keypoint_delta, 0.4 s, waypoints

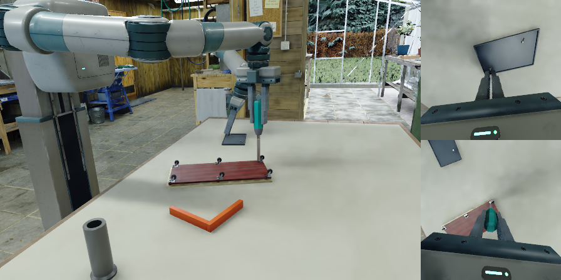R 143 235 927, 0 100 0, 82 -1 -58, 28. L 58 371 1286, -34 94 9, -26 0 -97, 6. Base. Camera 1156, -2 30 95, 100 5 0

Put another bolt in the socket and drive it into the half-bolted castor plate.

R502501499522500486476500518 L500507500500501496502501505 B500499500
